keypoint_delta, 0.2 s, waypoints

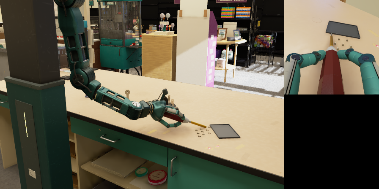R 173 490 1243, 90 43 9, -6 34 -94, 24, tips 0 -22 151, 19 11 151, -16 9 151. Base. Camera 543, 0 28 96, 100 1 0

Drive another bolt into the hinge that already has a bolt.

R514500502498506486500496513t499526485i486477489m520478482 B500500500
